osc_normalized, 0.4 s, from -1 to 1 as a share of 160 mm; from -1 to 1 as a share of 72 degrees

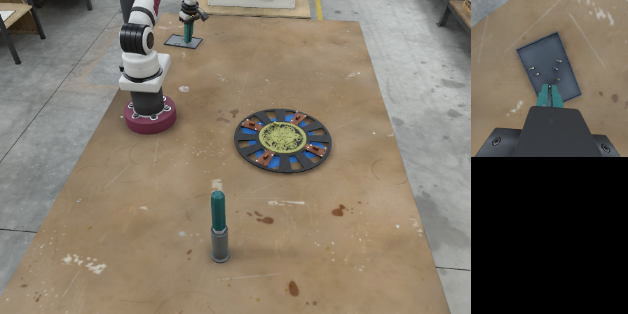R 26 536 784, -16 13 -98, 62 78 0, 6. Camera 385 -996 1563, -7 72 -69, 100 10 0

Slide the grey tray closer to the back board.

[0.017, -0.012, -0.042, 0.000, 0.000, 0.000, 0.99]
